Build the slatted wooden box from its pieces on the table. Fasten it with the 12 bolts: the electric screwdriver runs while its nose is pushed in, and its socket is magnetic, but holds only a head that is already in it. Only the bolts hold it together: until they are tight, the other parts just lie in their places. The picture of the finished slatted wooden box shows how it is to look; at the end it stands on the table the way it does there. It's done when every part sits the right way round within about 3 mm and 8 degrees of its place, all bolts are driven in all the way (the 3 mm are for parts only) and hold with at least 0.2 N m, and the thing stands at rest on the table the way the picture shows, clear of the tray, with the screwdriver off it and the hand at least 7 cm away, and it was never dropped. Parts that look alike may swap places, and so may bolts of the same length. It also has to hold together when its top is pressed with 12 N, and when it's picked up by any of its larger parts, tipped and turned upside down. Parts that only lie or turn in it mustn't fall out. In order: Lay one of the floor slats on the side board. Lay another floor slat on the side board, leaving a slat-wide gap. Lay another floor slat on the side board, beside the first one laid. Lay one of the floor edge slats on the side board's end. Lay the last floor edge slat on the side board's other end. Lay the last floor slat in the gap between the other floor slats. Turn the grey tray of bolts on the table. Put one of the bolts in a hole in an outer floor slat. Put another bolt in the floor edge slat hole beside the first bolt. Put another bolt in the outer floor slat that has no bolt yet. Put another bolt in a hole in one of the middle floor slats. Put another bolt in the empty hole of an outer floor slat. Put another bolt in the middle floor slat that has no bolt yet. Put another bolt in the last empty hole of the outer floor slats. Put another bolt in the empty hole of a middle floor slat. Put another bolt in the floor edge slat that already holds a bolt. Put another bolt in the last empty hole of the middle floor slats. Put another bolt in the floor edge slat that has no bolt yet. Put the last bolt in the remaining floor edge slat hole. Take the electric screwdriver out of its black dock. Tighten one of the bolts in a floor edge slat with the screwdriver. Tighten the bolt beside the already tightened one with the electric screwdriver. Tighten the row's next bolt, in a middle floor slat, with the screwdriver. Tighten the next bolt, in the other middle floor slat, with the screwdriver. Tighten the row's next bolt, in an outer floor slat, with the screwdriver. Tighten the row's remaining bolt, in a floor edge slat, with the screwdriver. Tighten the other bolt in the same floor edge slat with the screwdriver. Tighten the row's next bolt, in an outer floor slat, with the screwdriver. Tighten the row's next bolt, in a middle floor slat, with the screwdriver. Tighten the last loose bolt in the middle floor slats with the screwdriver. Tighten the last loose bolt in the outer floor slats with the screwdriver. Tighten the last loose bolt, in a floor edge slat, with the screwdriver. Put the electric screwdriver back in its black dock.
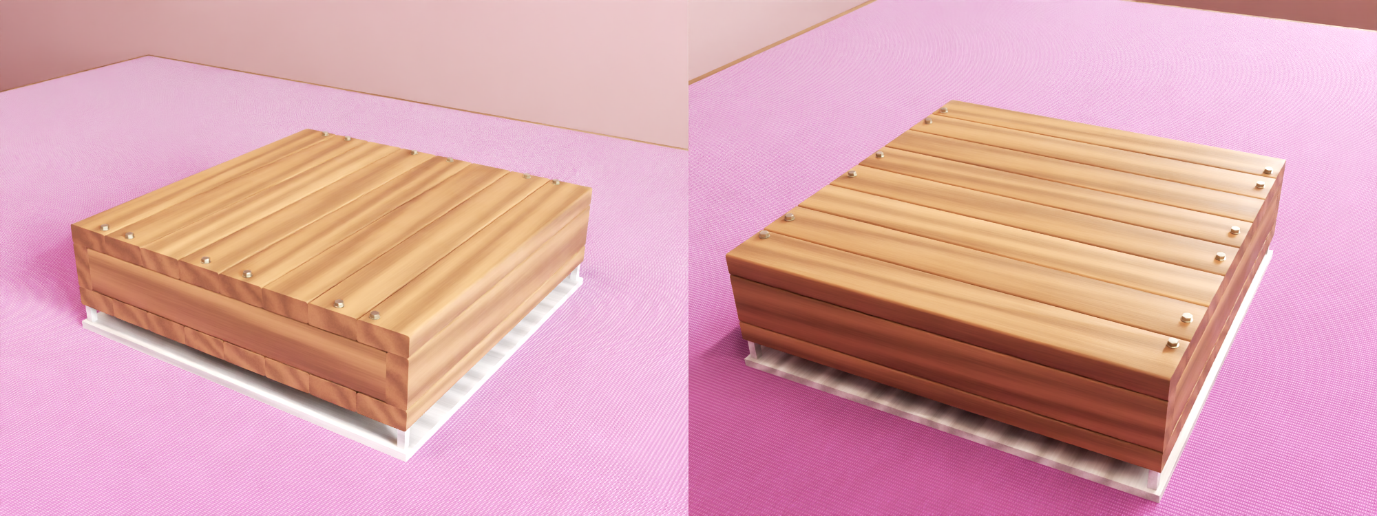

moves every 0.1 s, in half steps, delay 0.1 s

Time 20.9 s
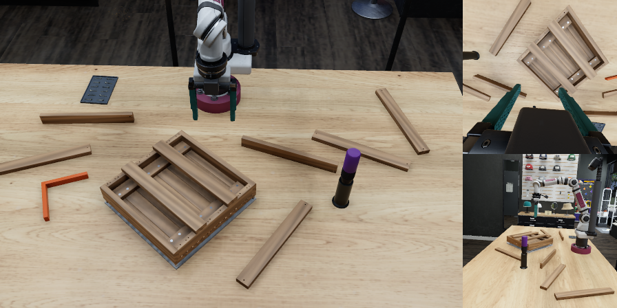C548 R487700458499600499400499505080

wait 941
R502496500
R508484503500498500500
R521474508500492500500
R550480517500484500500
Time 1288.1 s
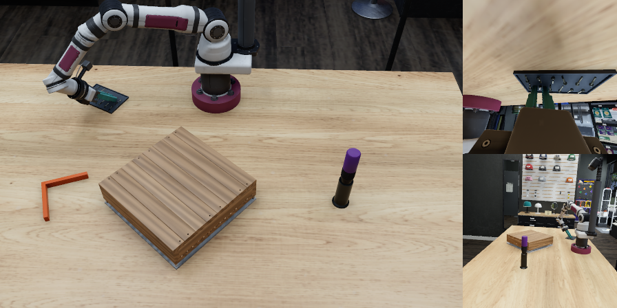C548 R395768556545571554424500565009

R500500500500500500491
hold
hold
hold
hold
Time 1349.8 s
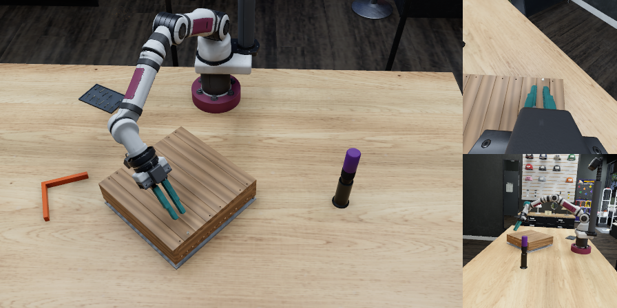C548 R464737414545580461428506430012

R443500594528512503500
R445504594530514503500
R448506597530514503500
R448506597532514506500
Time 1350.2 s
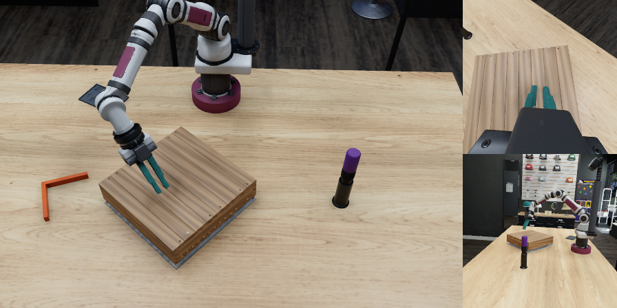C548 R452736434539587472421516441012

R447508596532516506503
R447510596532516506500
R448512597532516504500
R450512597532518504496
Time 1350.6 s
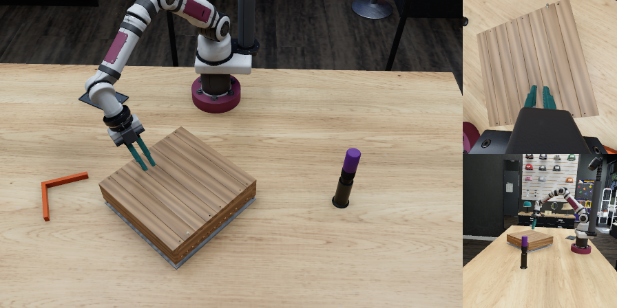C548 R441738454534593486414524455015

R450510597533518506495
R452510597533518506500
R452512599533520506500
R452514599535520506500
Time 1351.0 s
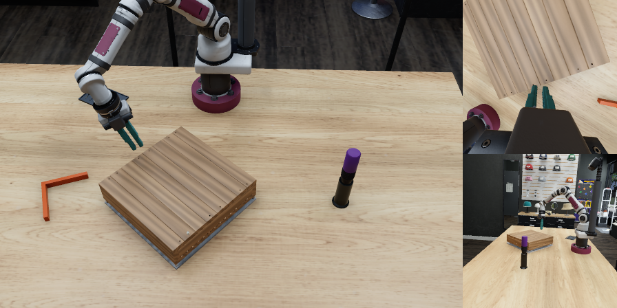C548 R431740475530595502408530473010

R452514597535520506500
R451512595535522508500
R449514595535522508500
R449514595535520508500
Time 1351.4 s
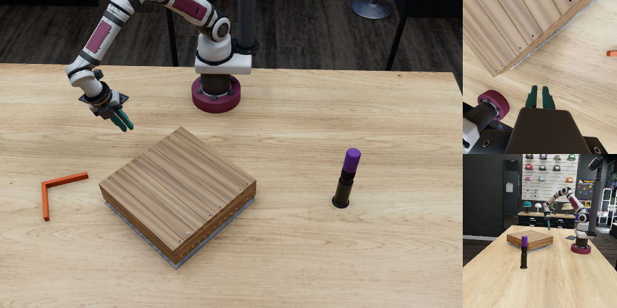C548 R420742496528594520405530496010

R449516595537520509500
R449516593537520509500
R449518593535520510500
R447520592533520510500
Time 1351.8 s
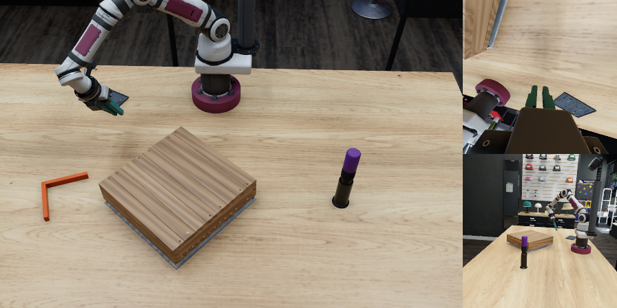C548 R410746516528588539404523518010

R446524590533518510500
R446530588533516510500
R447536584531516509500
R453544573525514508500
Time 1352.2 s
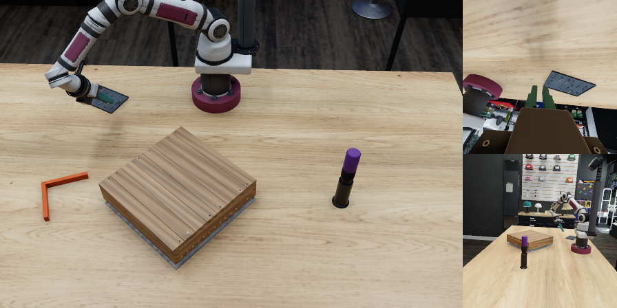C548 R398751535530579554407511535010

R463550560521510508500
R477544541515506507500
R486536520
R493522507
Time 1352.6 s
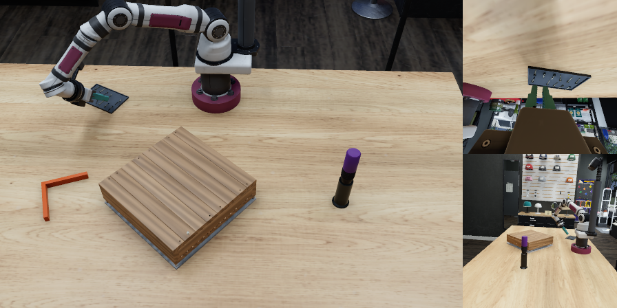C548 R391760547532571562411501545010

hold
R500502500
hold
hold
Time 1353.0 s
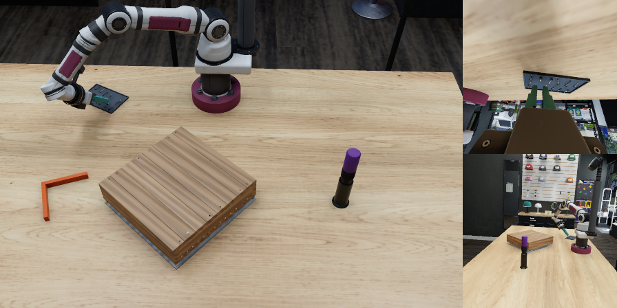C548 R390763548531571563410500544010

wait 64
R500502500
R500510500
R498518498
R498518498
